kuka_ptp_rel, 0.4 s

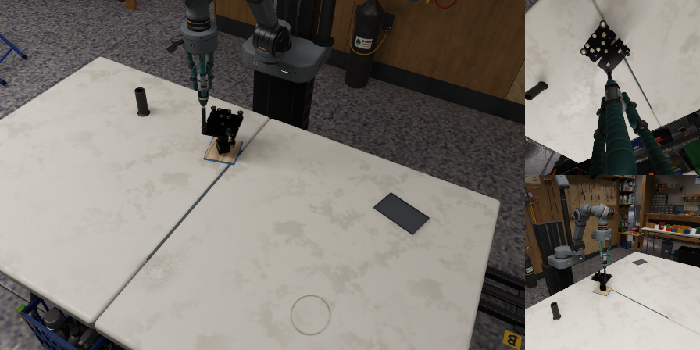R joints -22 31 20 72 -34 107 128, 562 -1 295, 0 0 -100, -14 99 0, 32. Torso joints 687. Base. Camera 1547 648 1098, -65 -29 -71, -44 90 4

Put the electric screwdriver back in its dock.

PTP_REL {A1 2.29, A2 -2.97, A3 -0.34, A4 -4.76, A5 -3.58, A6 7.14, A7 -2.90}
GRIP(0.5)
